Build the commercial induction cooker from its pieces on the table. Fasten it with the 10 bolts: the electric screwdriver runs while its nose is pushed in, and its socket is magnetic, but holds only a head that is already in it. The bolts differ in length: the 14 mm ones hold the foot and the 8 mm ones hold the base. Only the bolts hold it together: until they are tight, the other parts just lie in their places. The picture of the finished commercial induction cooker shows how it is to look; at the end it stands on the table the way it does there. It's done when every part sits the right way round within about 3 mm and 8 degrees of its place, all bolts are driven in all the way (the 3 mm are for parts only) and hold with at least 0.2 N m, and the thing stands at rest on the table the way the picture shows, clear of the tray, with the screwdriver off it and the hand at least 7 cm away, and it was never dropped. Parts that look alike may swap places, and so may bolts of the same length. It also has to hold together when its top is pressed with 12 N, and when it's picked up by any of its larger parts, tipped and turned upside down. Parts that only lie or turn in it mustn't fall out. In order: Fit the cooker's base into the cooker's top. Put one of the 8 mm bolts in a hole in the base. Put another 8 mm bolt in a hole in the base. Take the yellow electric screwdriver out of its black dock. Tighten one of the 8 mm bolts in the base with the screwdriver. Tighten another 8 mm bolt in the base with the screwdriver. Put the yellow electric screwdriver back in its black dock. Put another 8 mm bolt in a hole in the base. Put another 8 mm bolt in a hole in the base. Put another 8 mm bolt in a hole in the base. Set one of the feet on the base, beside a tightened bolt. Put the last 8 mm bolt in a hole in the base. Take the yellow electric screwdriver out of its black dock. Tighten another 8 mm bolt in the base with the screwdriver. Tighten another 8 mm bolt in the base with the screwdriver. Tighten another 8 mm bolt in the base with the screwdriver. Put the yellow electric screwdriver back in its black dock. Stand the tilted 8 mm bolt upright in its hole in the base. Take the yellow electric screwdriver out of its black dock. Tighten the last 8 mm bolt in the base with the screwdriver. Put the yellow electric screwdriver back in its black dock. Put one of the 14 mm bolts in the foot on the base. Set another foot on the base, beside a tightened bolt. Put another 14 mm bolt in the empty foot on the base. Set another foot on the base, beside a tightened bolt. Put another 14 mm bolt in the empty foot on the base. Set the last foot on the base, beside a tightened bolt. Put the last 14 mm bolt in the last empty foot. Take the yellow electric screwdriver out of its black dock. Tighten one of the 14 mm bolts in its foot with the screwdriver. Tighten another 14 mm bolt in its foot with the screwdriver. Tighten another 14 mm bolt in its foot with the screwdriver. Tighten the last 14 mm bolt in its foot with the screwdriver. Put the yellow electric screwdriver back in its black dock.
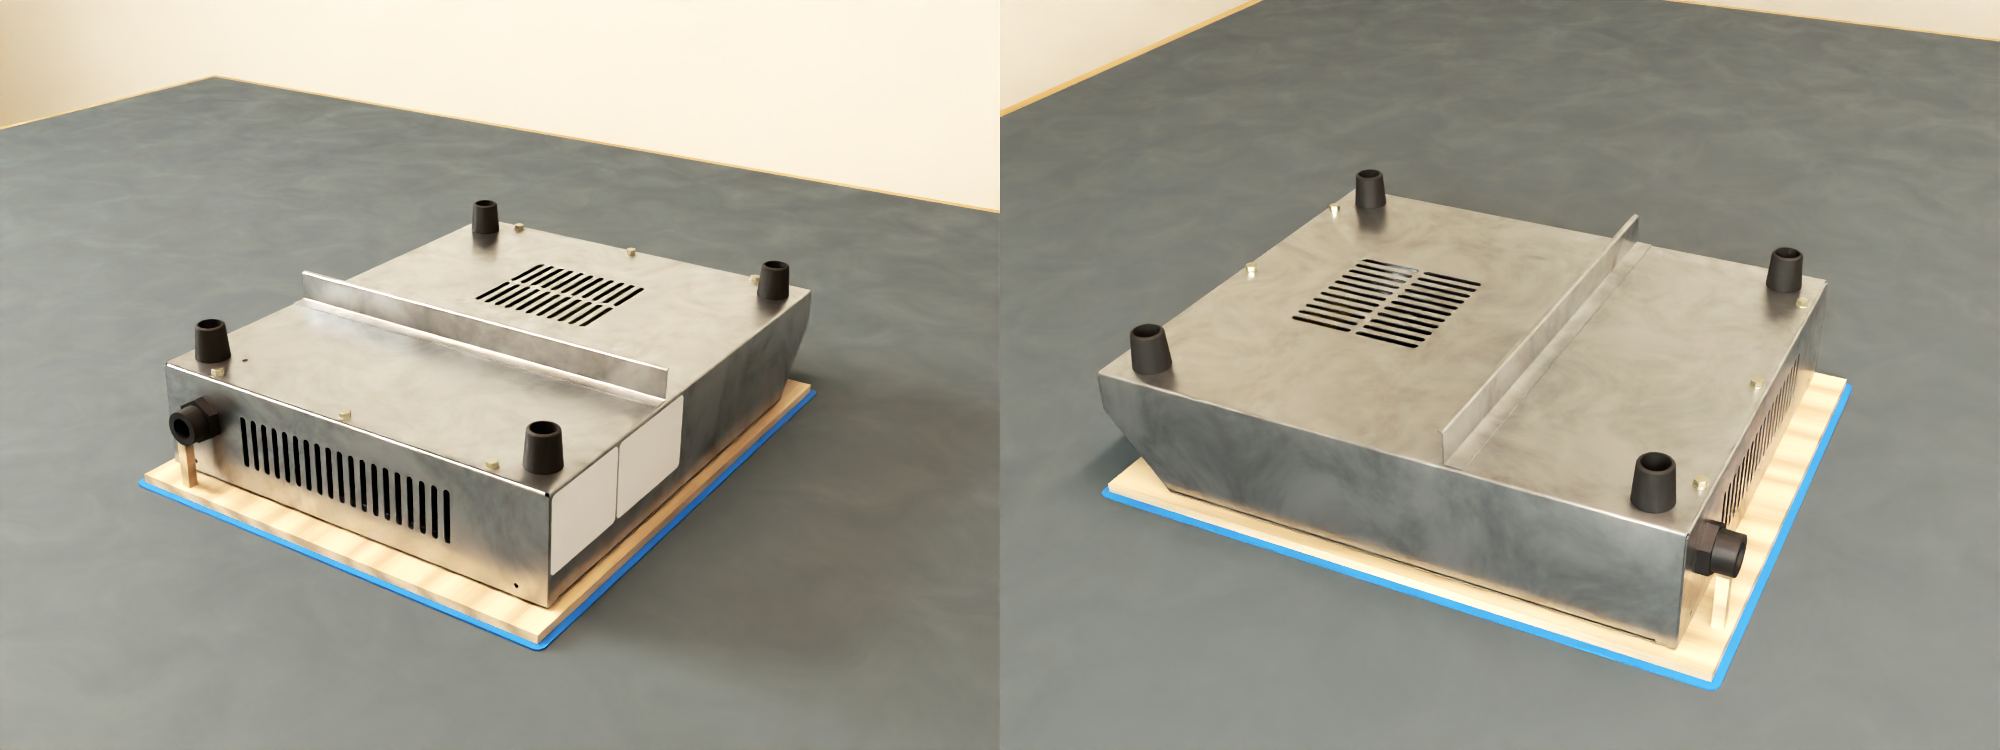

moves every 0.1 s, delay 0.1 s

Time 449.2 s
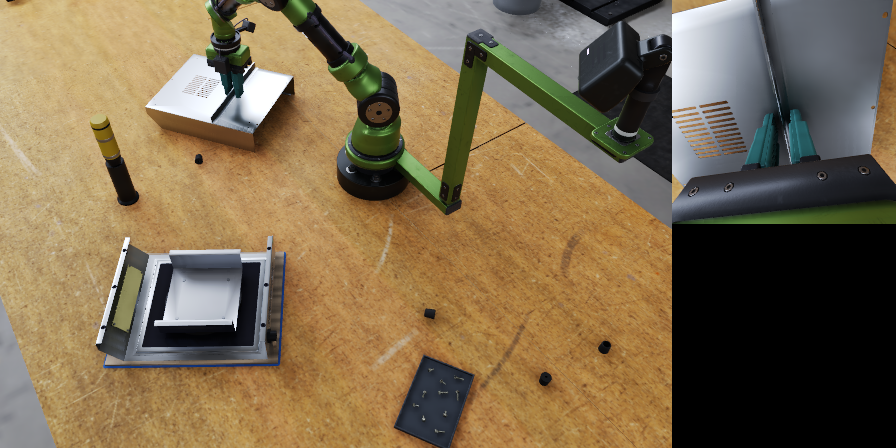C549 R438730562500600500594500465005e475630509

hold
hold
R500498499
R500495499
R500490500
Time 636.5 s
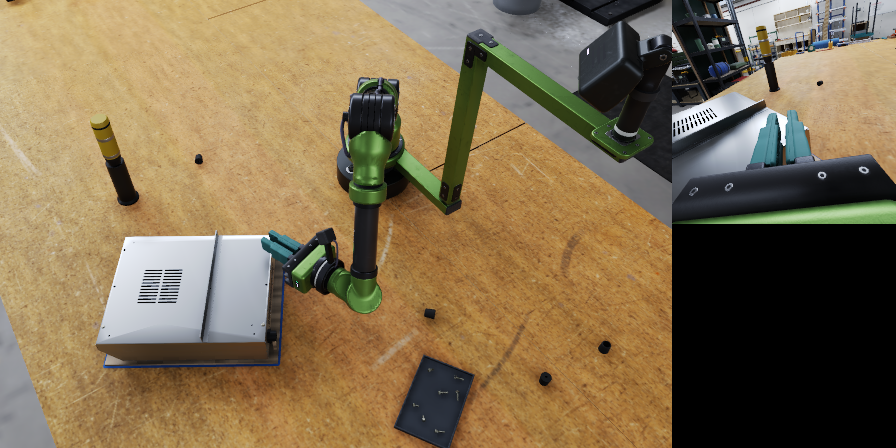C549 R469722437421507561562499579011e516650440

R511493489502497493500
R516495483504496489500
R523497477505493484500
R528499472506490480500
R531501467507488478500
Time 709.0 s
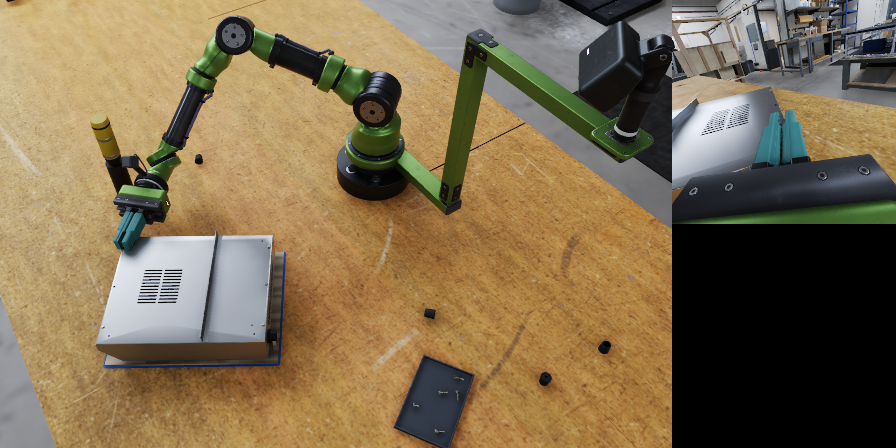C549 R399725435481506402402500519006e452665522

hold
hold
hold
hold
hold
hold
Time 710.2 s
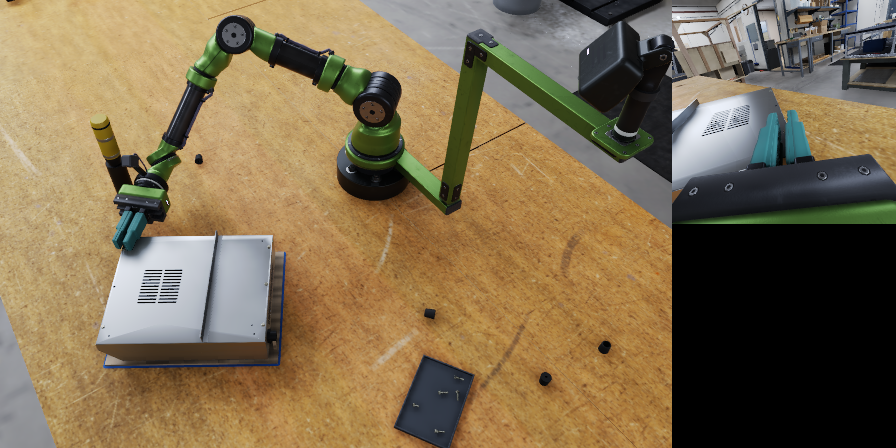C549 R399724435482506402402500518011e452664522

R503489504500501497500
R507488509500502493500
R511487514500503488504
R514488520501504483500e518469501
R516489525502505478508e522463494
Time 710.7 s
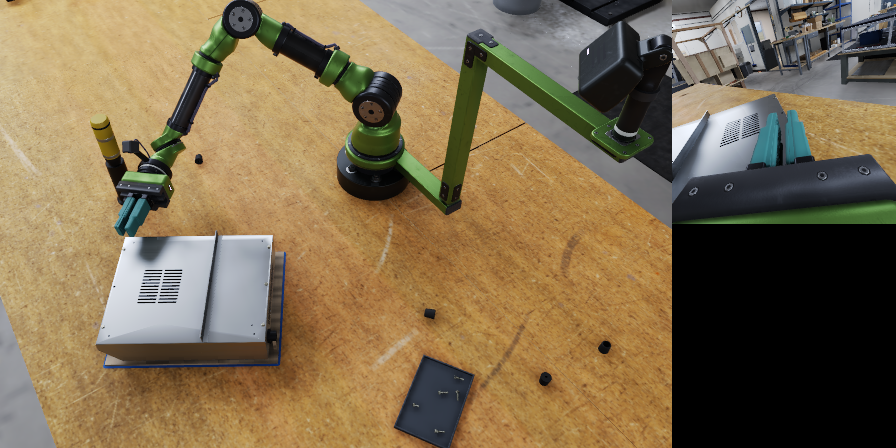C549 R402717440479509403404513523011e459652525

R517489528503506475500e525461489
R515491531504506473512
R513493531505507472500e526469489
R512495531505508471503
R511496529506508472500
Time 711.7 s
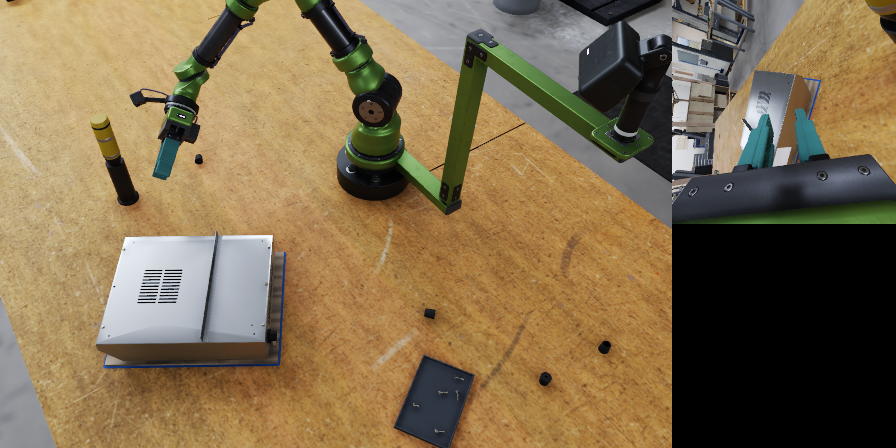C549 R414711470478550416463575554029e481627518

R505506525508514475500
R504506526508515476504
R504507527508516476500
R504509527508517476500
R504510527509518477500
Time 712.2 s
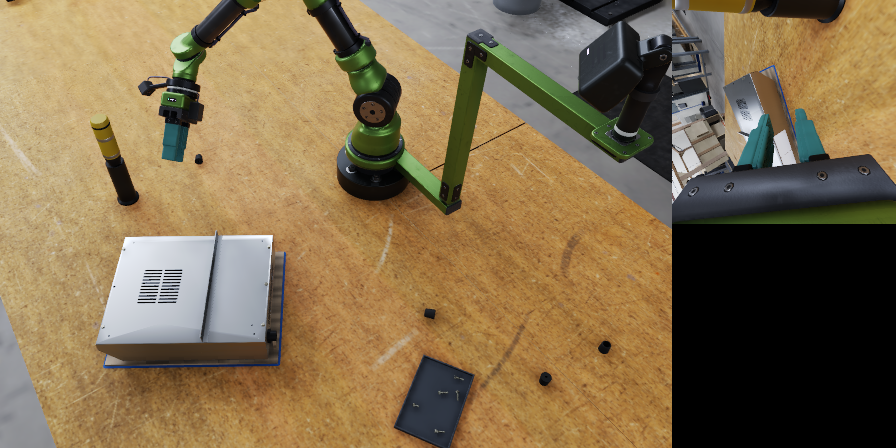C549 R417715486486572432521569569033e485625515

R504512526509519478497
R503513526509520480500
R503514526509520480500
R502515526509521481500
R502516525509522482500
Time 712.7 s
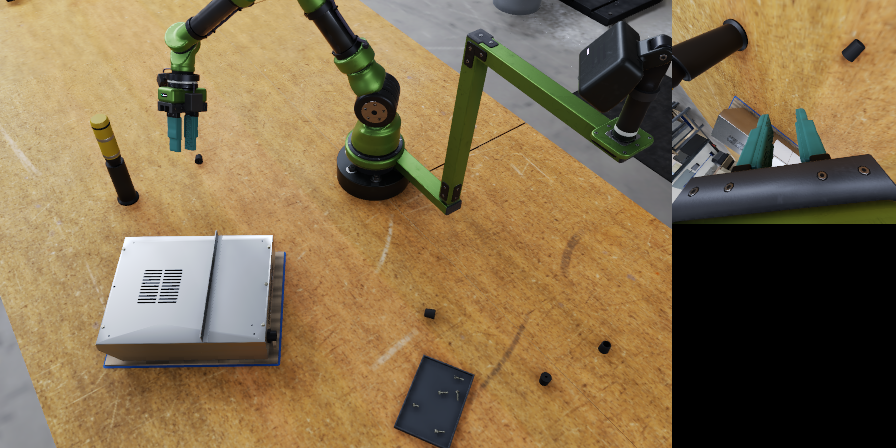C549 R419722501496586449568540562030e481627513

R502518525509523483500
R501520525508524484500
R501521523508523486500
R502521521507521488500
R501520516505516492500
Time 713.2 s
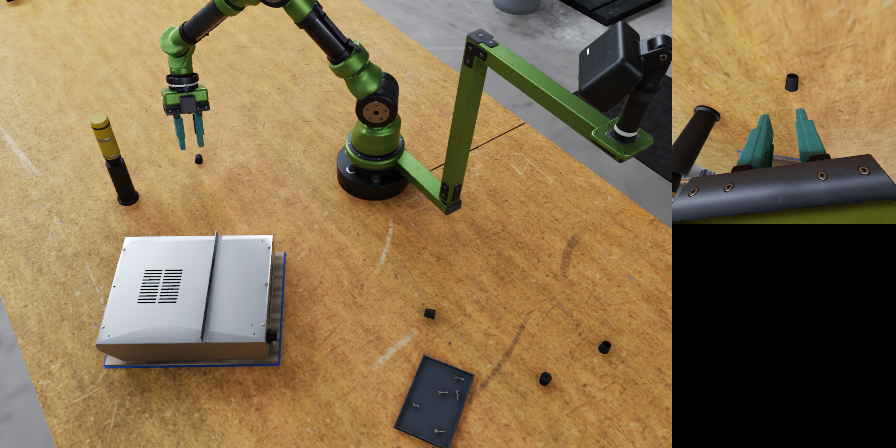C549 R419731513503593462594510533030e475631511

R501519511503511495500
R501515505502506497500
R501510502
R500505500
hold
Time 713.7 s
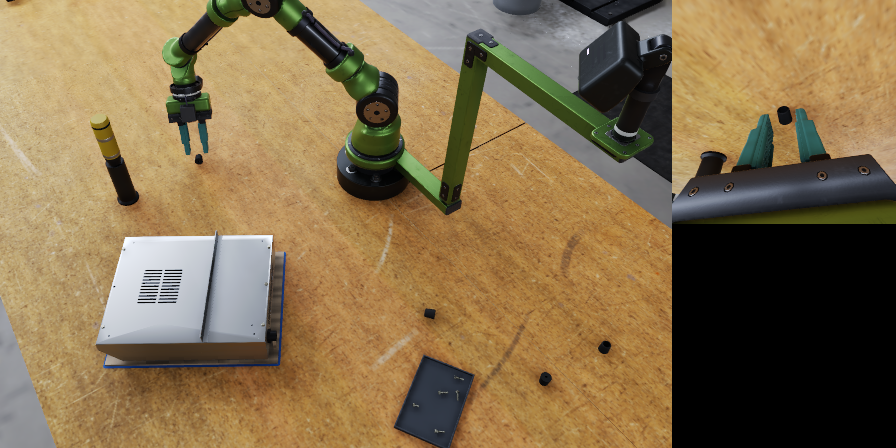C549 R420740518505594467599500515030e470635511

hold
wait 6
R500501500
R500503500
R500506500
R501508500
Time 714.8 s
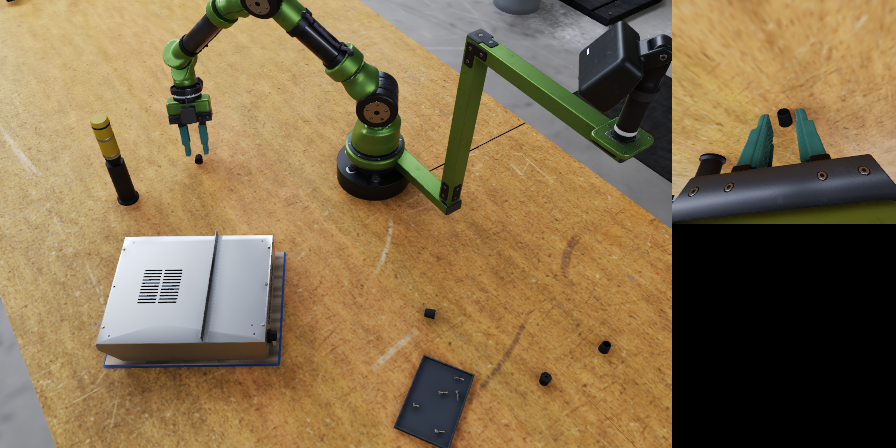C549 R420741518505594467599500516030e469636511

R501507500
R500505500
R500503500
hold
hold
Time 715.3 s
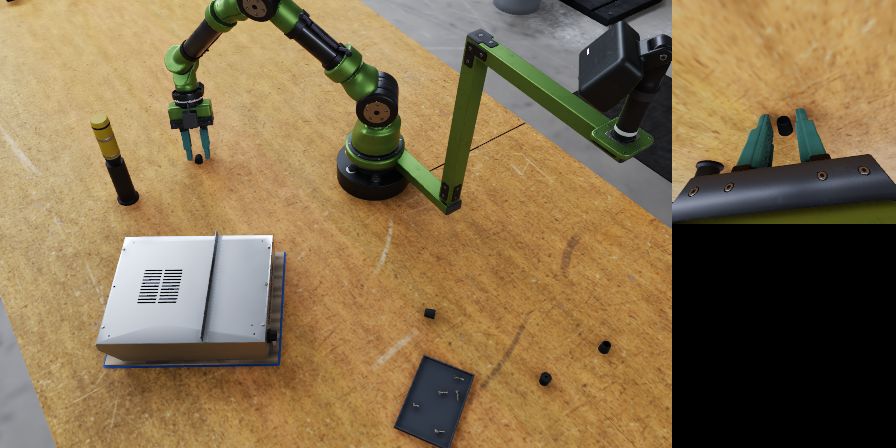C549 R420744518505594467599500516030e468637511

R500500500500500500470
hold
hold
hold
hold
hold
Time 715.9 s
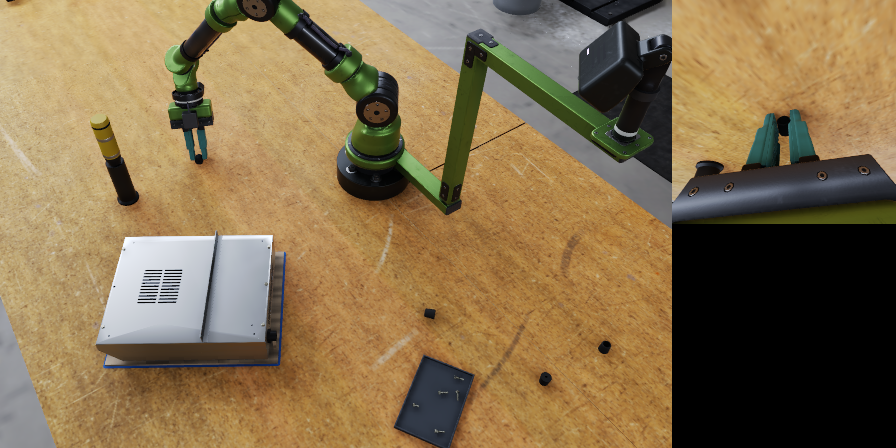C549 R420744518505594467599500516017e468637511

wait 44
R500498500
R500495500
R500492500
R500490498
R500489495500499501500
R501489490499497504500
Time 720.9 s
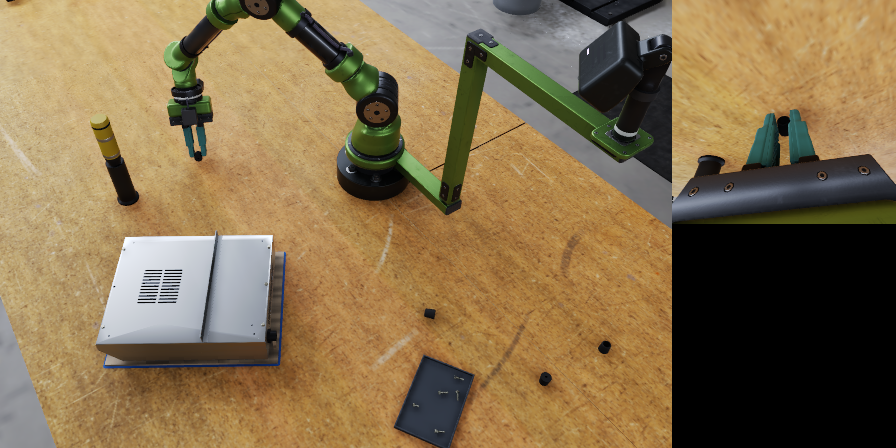C549 R420740517505594467599500516017e470635510

R502489484499495506500
R503488476499493508500e518485496
R504486468499491511500
R506485461499489513500
R507484455500488515500
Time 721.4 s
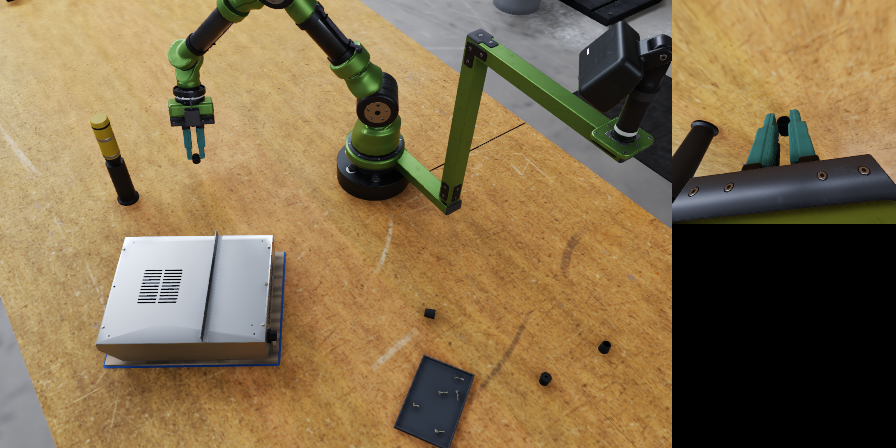C549 R422733505495594465595516528017e481626507

R508483453500487516500
R508483452501486516500
R509483452502486516500
R509483451502486516500
R510485451503486517500
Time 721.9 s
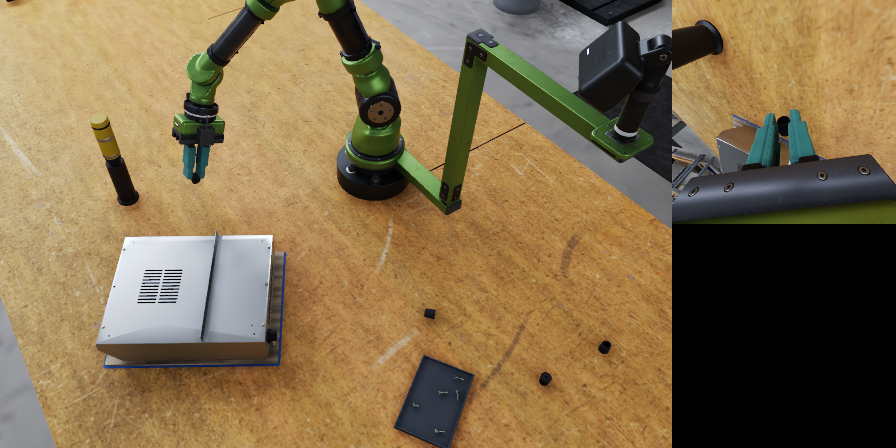C549 R426725482478590464578539549017e495619502

R511487451504486517500
R512488451505486518500
R512489450505486518500
R512490450506486518500
R513490450507486519500
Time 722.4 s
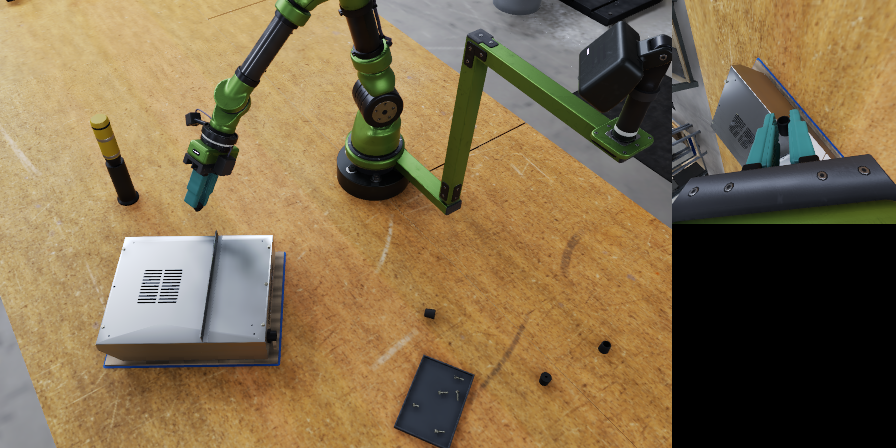C549 R432718455459583462546555569017e506616499

R515491451508486520500
R515493452508487520500e501502483
R516495451509487520500
R518498450510487521500
R521500453510488522500
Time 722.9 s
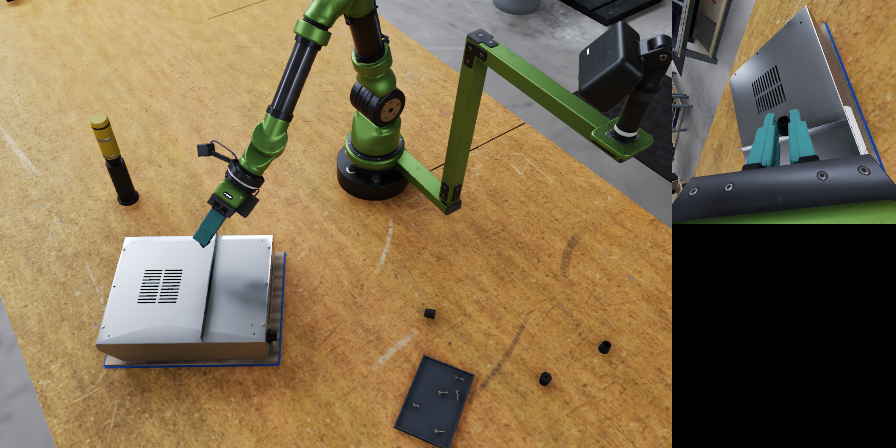C549 R440715428440570461506553585016e508617491

R524501455510489523500
R526502457511490524500
R527504459511491524500
R527506461511491523500
R526507464510493523500
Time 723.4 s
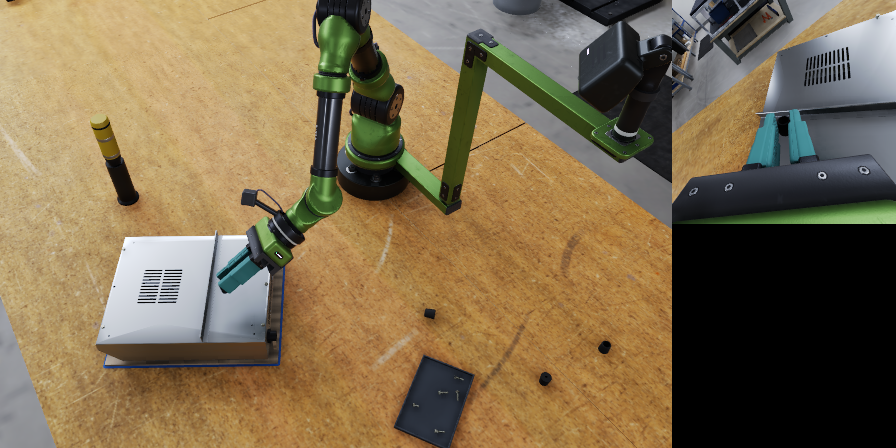C549 R454716404422548459469528591016e506624471

R523509470508495520500
R519510478506496516500
R513510486505497511500
R507511492503499506500
R503510497501500503500
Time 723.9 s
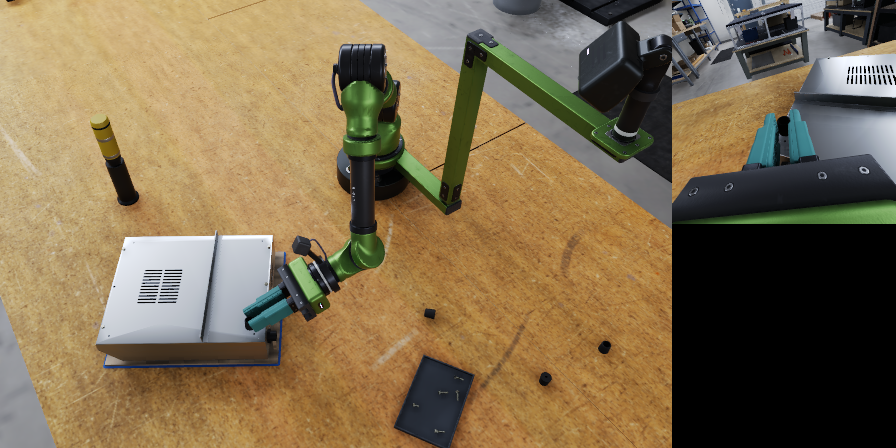C549 R466721389414527456455502589016e513637451

R501507499
R500504499
hold
hold
hold
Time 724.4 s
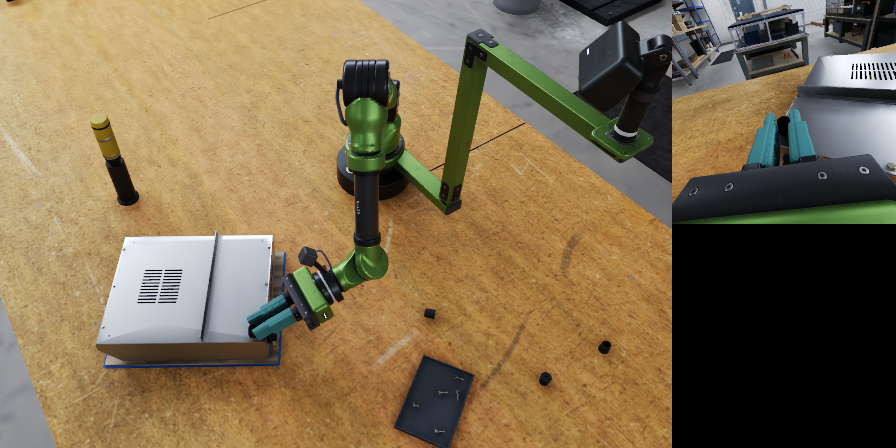C549 R466724388413525456455500589016e514640448

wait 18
R500500501
R500501501
R500502501
hold
R500501500
hold
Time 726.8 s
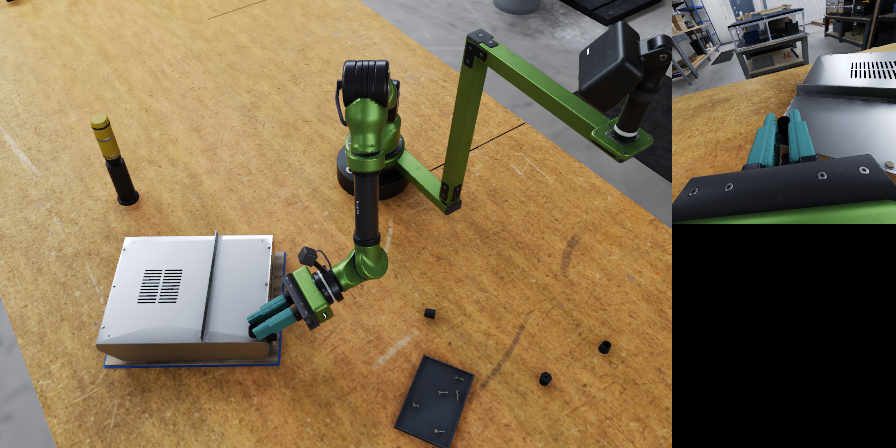C549 R466725389413525456455500589016e514640448

R500501500
hold
R500501500
hold
hold
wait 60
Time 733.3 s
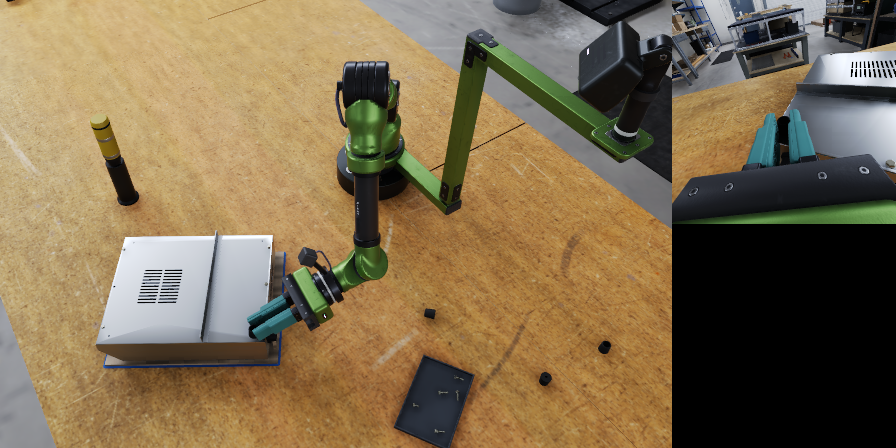C549 R466725389413525456455500589016e514641447

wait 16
R500501500500500500515
R500501500500500500509
hold
hold
hold
hold
R500499500
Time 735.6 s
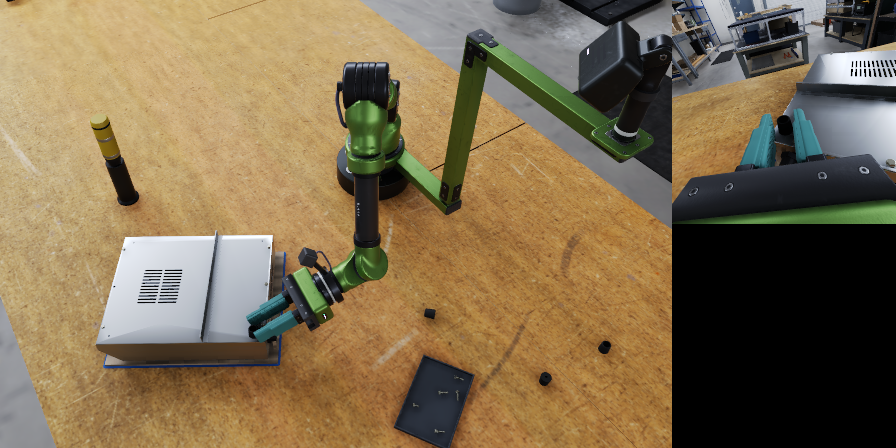C549 R466725389413525456455500589025e514641447

R500497500
R500494500
R500491500
R501490499500500499500
R503490498499501497500
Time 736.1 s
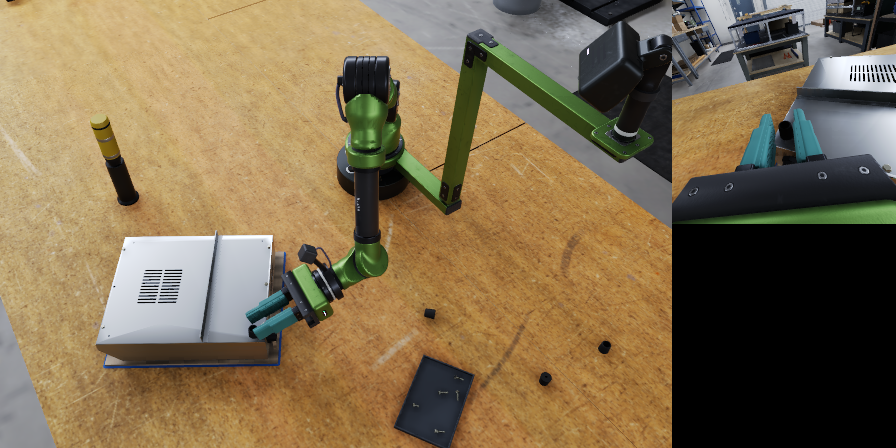C549 R466722389414525456455500589025e514639449

R506491497497504495500
R511493495495507491500
R516496493493510487494
R520498491490512483500
R523500490489514481488
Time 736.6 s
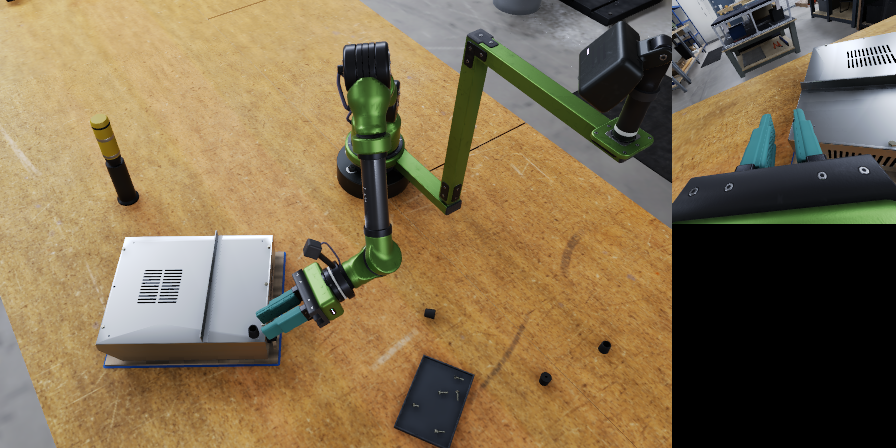C549 R472719386414536464467515593025e515636452

R524500489489516481500
R525501489489517481484
R525502489488518481500
R525503490488519482497
R526503490489519482500
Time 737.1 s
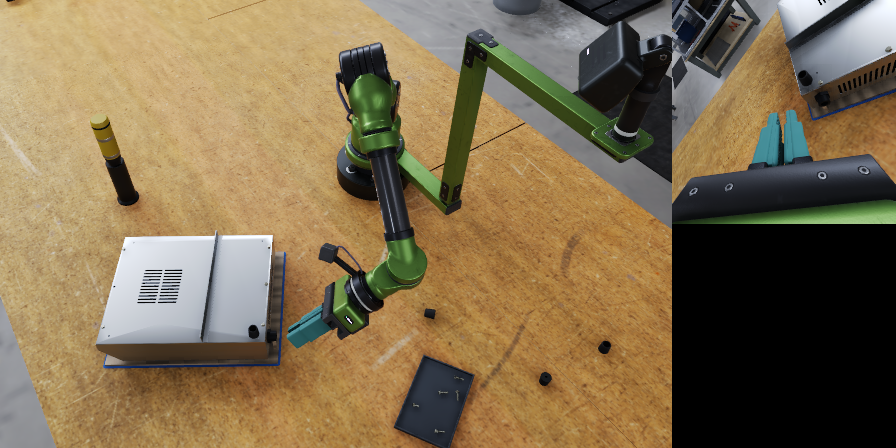C549 R486719380422560480508541591002e514637451

R527504490489519483495
R526505490489520483500e495511491
R526506490490520483500
R525506490490520484500
R526507489490521485500
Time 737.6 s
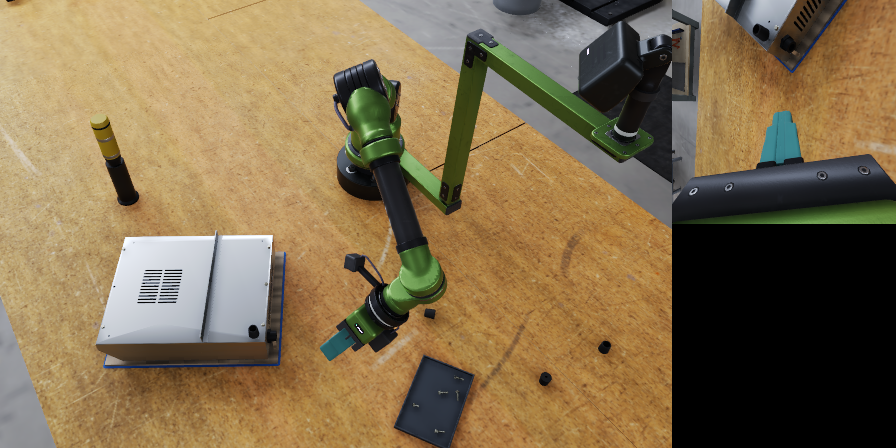C549 R501722374442581493557547567000e512643446

R527508489491522484500
R528508488492522484500
R529508487493522485500
R529508486493522485500
R530509486494523485500
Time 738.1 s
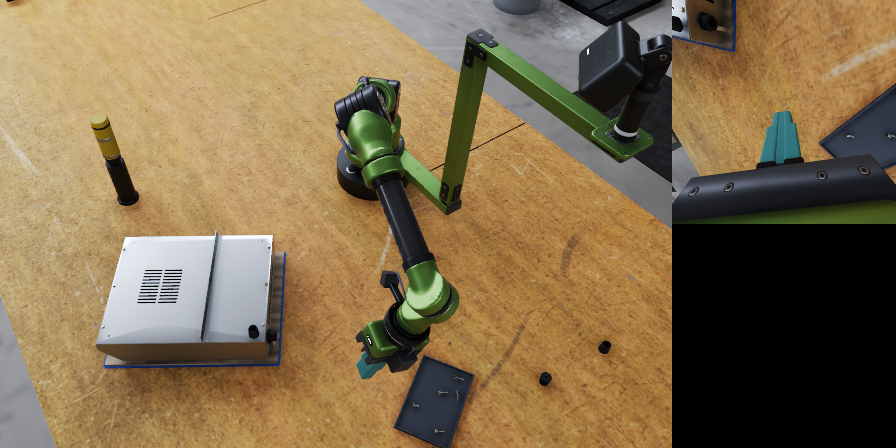C549 R515726369464593499588534533000e513650441

R530510486495523485500
R530510486495523485500
R528509486496522486500
R524508488497519487500
R520506490498515490500
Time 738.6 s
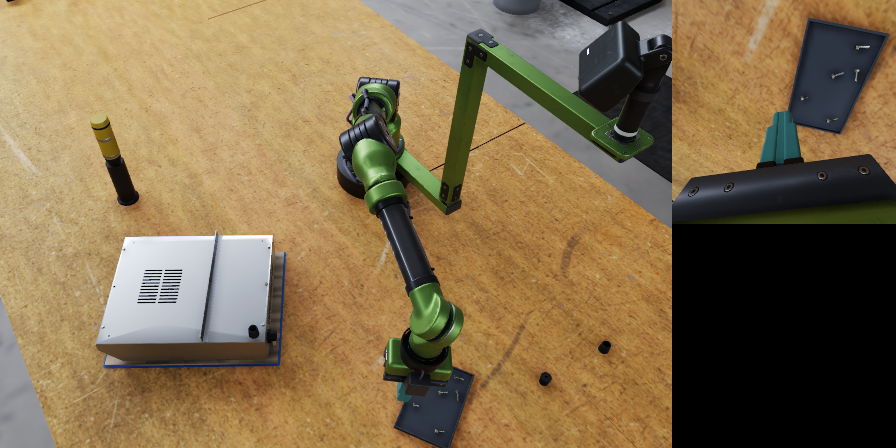C549 R532731361493600501599507487000e515661434

R513504493498511493500
R508502496499506496500
hold
R501500500
hold
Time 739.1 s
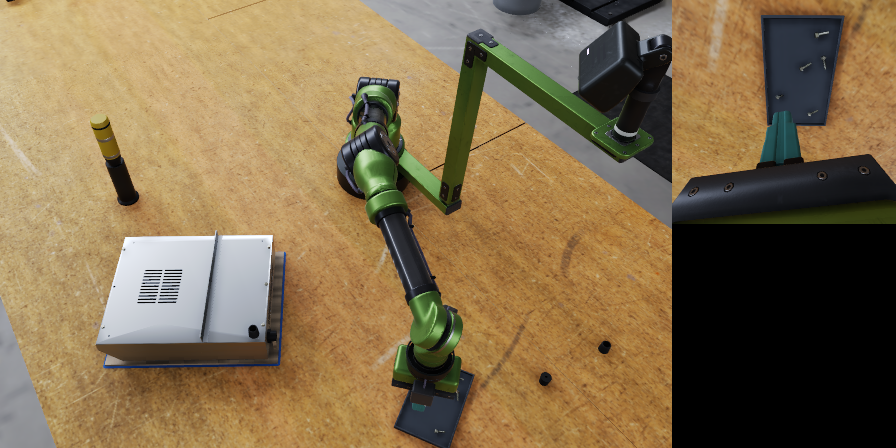C549 R536733359500600500597500476000e516664433

hold
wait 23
R500504501
R501510504e492502500
R502516507
R501520508
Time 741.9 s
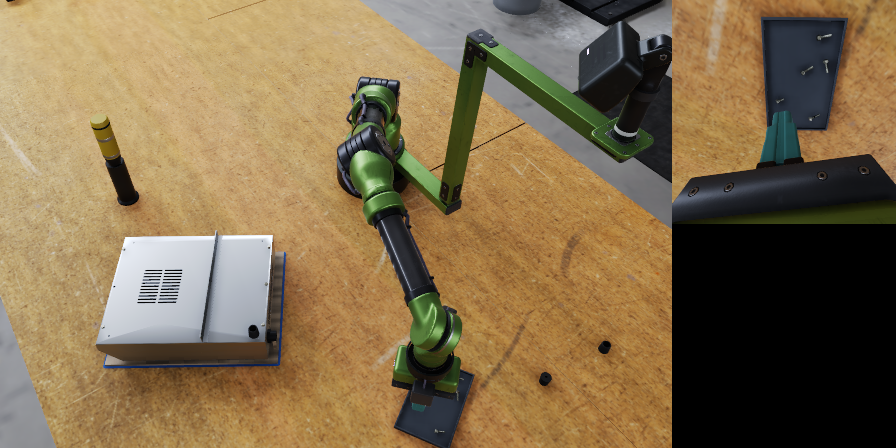C549 R537735360500600500597500477000e515664433

R502519507
R501515504
R501510502
R500506500
R503503500
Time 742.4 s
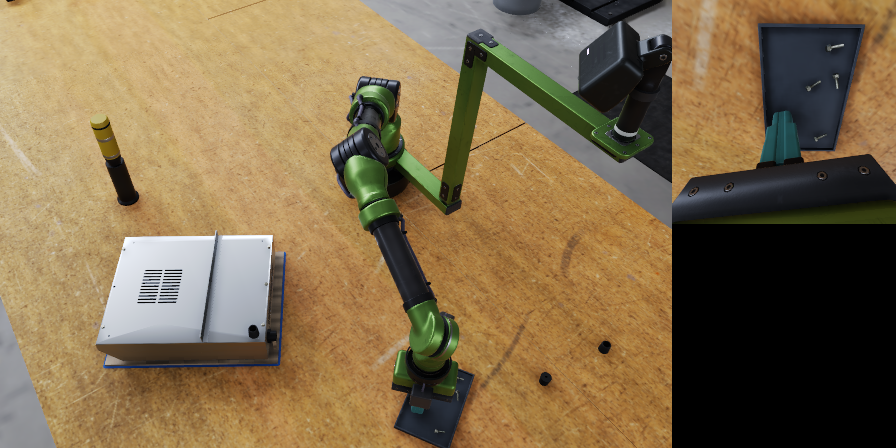C549 R537743362500600500597500477000e512665433

R506502500
R509503501
R510502501
R510499501
R509499501
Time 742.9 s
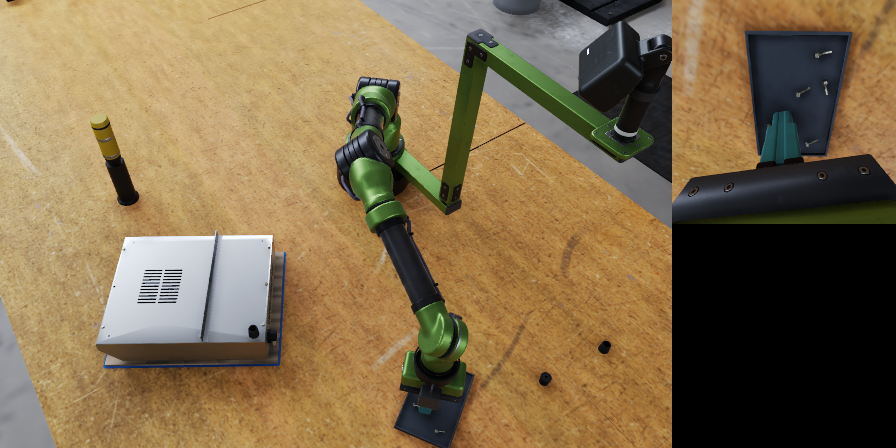C549 R541744363500600500597500477000e514666433

R506498500
R503494499
R501487497
R500480494
R499478492
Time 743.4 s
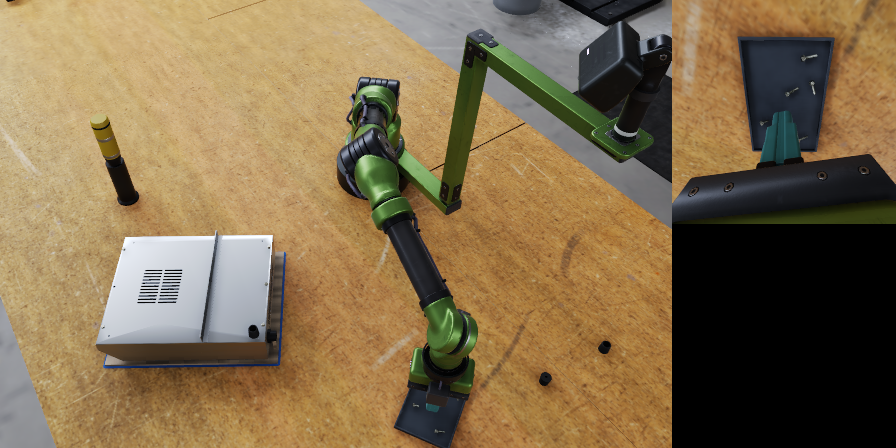C549 R543738361500600500597500477000e517665433

R498481493
R497487495
R499494498
hold
R500500500
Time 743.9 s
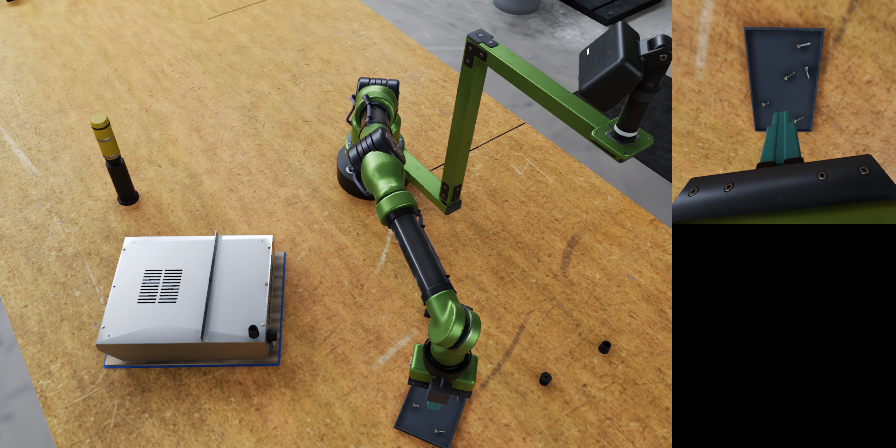C549 R543733359500600500597500477000e519664433

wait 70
R499501501500500500524
R496503503
R492507504
R490512506
R490516507
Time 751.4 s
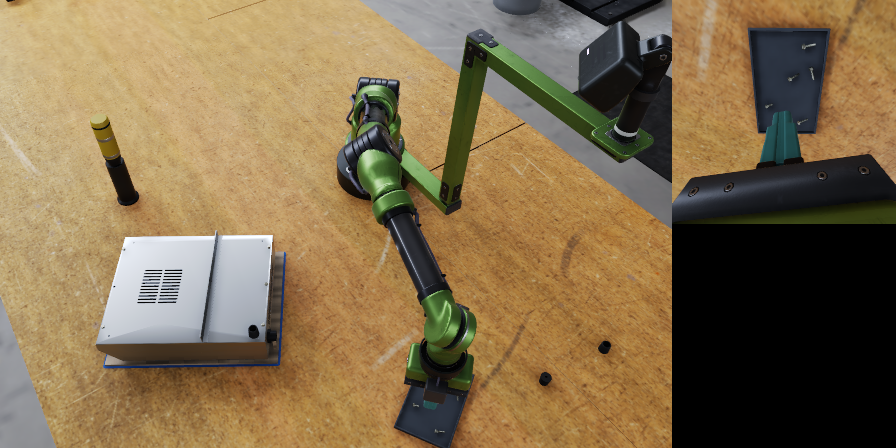C549 R541734360500600500597500477000e517664433

R492516506
R494515504
R498512502
R499509501
R500505500
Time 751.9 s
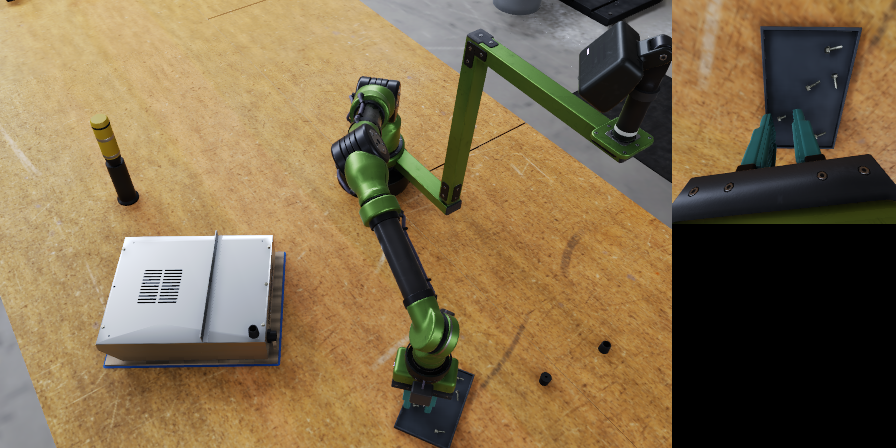C549 R537742363500600500597500477024e512664433

R500503500
R503501499
R506501498
R508501498
R508501498
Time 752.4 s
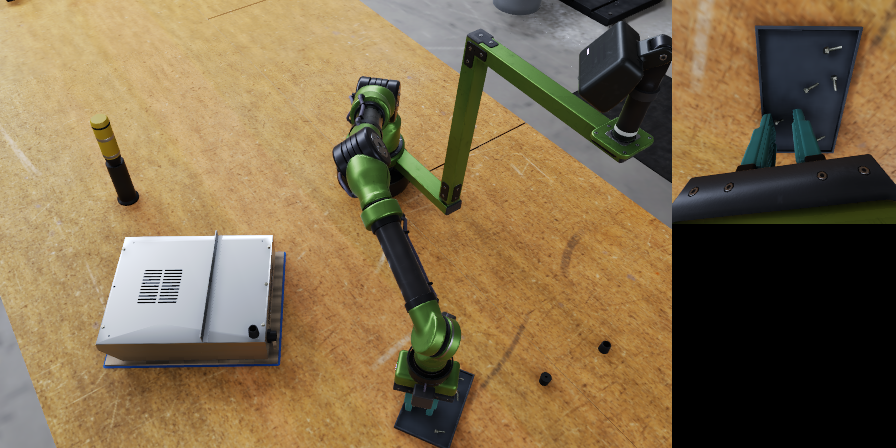C549 R539744362500600500597500477024e514665433

R508500498
R508500498
R508500498
R507499498500500500503
R503496499
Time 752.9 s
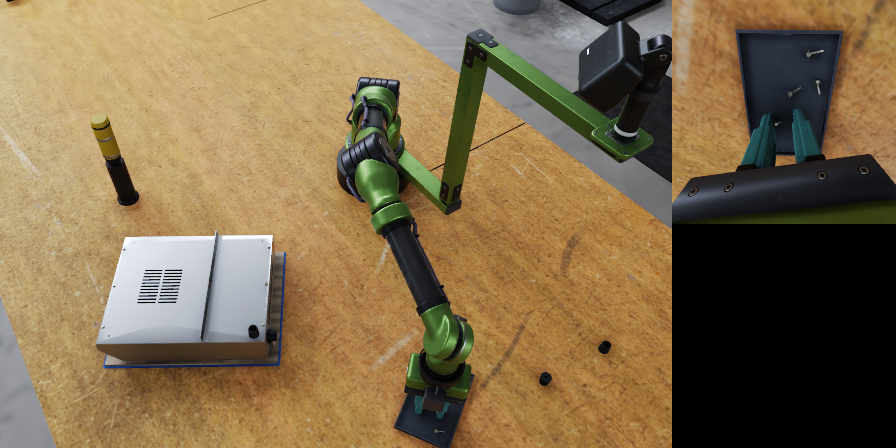C549 R543744361500600500597500477024e516667432

R499491498500500500490
R496483495
R494478494500500500489
R494479494
R495483496
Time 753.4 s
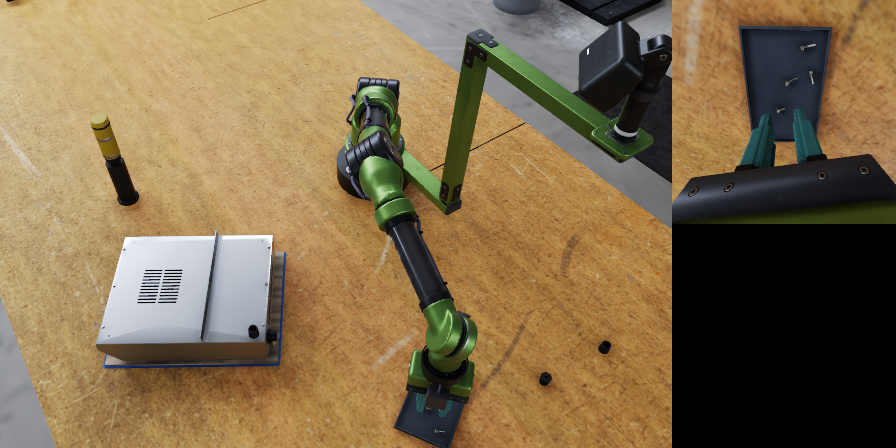C549 R542736359500600500597500477013e518665432

R497490498
hold
hold
hold
hold
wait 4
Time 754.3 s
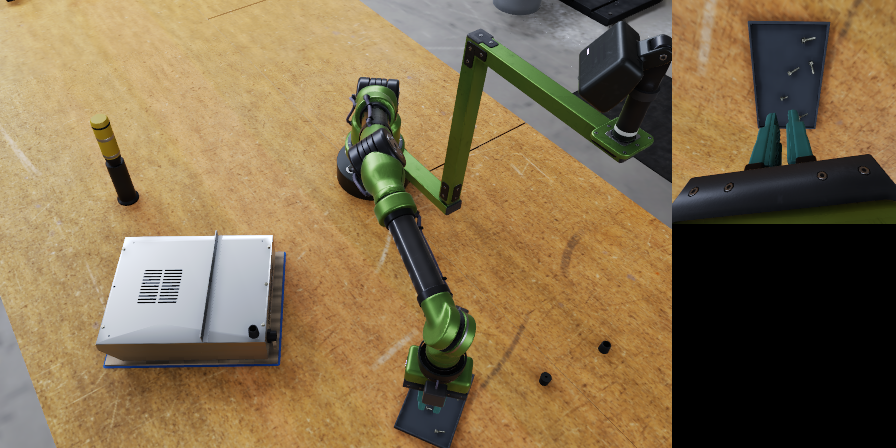C549 R541733358500600500597500477013e519665432

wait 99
R500500500500499500500
R500500500500496500500
R500500500499491499500
R500500501499485499500e493500501
R500499501499479499500
R501500501499475499500
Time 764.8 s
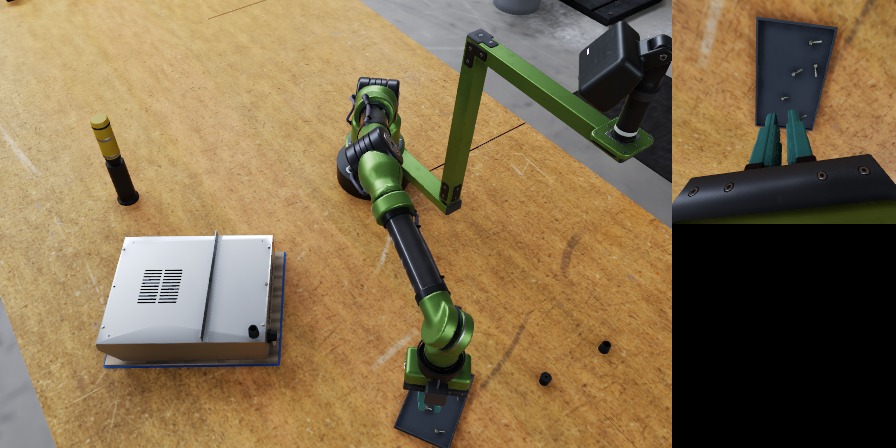C549 R541733359501600499599499490013e517664433

R500500501499473499500
R501501502499473499500
R501501502499474499500
R501501503499475499500
R501501503499476499500
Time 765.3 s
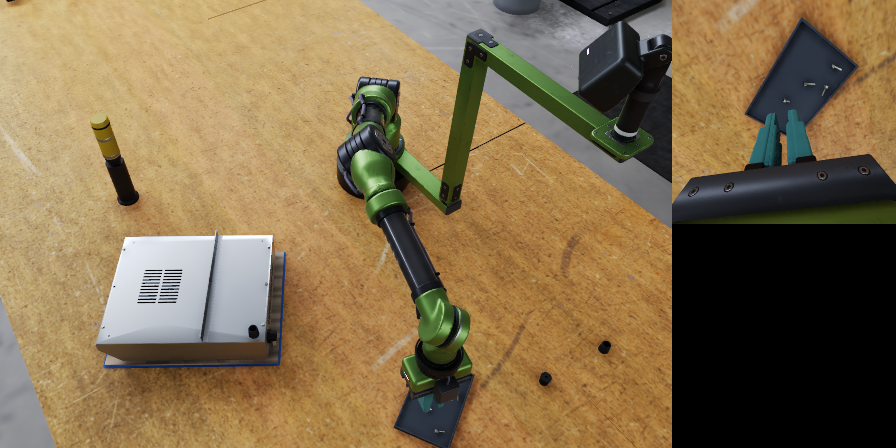C549 R541733360503600499591497542013e514663433

R501501502499477498500
R502501502499478498500
R502501502499479499500
R502501502499480499500
R502501501498480499500e494503500
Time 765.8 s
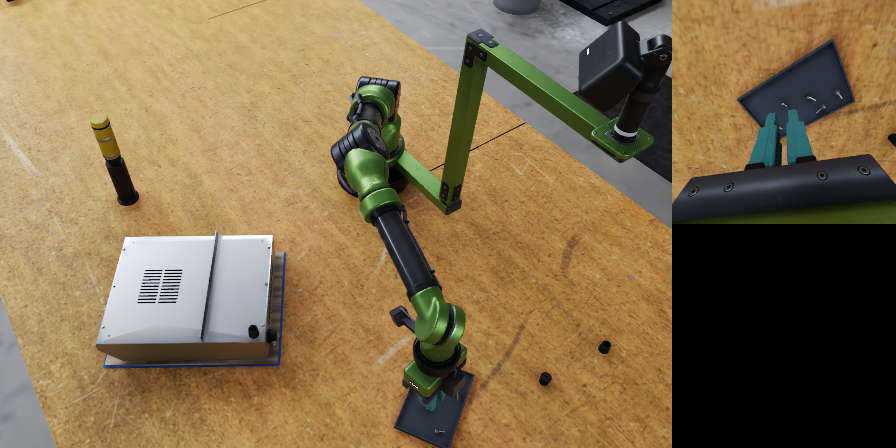C549 R542733361507600499565497576013e512663434

R502501501498481499500
R501501501498482499500
R500501500498483499500
R501500500498484499500
R501500501499487499500
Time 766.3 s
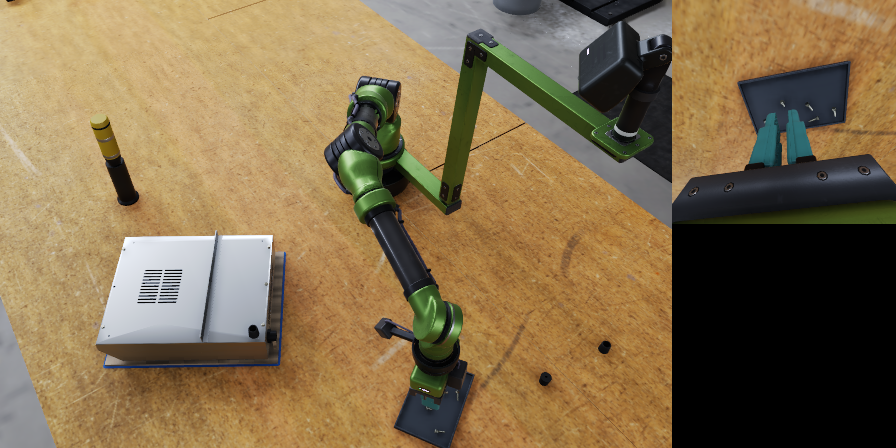C549 R542734361509600498538499592013e509664434

R500500501499491499500
R500501500499494500500
hold
hold
hold
